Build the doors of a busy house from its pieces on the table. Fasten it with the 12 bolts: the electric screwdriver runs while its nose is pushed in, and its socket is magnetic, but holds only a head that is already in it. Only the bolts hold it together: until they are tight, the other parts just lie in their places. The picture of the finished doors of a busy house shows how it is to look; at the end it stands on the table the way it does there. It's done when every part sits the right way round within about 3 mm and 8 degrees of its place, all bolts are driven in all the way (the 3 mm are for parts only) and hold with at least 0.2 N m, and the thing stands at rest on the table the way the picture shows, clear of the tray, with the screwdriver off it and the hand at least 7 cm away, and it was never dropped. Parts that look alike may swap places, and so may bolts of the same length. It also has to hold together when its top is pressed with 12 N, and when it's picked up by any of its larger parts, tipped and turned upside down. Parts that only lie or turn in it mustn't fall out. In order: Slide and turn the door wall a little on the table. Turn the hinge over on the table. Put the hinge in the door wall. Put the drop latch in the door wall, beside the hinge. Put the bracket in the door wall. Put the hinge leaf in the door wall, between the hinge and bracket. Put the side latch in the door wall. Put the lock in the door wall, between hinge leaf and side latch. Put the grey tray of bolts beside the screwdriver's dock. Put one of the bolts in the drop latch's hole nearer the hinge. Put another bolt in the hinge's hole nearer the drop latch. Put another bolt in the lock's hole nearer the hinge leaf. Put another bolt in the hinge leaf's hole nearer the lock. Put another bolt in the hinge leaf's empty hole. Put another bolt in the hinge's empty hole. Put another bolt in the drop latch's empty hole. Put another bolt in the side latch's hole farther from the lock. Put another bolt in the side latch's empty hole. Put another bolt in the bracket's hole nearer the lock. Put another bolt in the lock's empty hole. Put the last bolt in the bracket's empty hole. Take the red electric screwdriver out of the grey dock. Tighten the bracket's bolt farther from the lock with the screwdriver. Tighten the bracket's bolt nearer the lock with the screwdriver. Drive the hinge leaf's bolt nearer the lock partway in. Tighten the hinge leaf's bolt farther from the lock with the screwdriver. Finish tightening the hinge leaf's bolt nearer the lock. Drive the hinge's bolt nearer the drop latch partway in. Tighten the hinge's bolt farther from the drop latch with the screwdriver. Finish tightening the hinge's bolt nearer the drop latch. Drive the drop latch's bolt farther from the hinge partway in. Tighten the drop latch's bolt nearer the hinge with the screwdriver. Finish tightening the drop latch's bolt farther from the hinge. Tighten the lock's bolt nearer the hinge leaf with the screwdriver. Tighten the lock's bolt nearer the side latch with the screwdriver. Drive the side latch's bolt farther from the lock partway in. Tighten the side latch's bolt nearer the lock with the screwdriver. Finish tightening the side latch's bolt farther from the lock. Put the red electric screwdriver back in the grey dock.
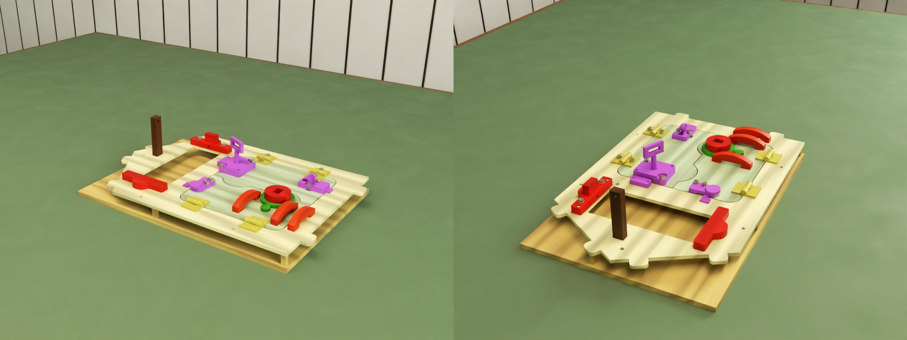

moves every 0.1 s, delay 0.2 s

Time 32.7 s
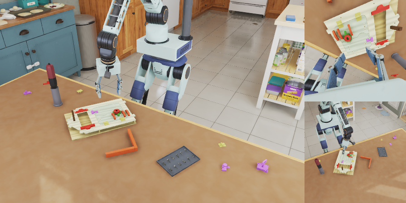C533 R446659522493598519406499466081e481538572

R464505534496504499500
R464505533496504499500
R464505532497504499500
R464505531497504499500
R465507531496504498500
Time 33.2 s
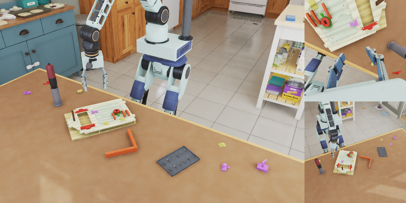C533 R424662542496599511403499474080e468534585

R466508531496504498500
R467508531497504499500
R469507528497504499500
R474506523497503499500
R479505518498503500500
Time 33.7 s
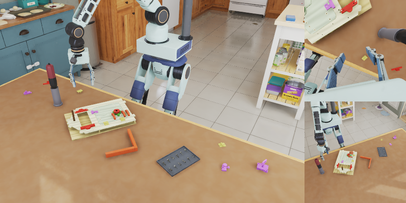C533 R405666558501600504402501482080e455536595

R484504514499502500500
R488503511499501500500
R491502509499501500500
R494501506499501500500
R497501503
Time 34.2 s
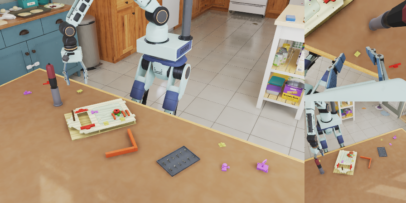C533 R397668565502600502401502485080e450538599

R499500501
hold
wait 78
R500501500501499501500
R501502500503498503500
R502502500505496505500
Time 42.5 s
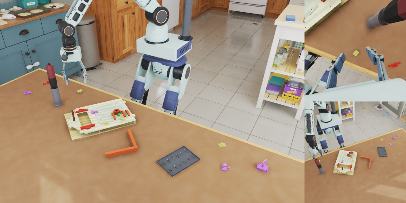C533 R396668567502600501401502485080e449538601

R503503500507494506500
R503504500510493508500
R503505500512492509460
R504505500514491509460
R504506500514491509464
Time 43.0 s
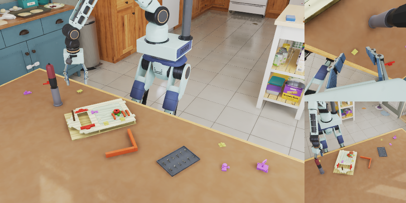C533 R397670567491599511403494477080e454538593

R504506499514491509500
R503506500514492509500
R503506500515492508500
R503506500515492507500
R503507500515492507500
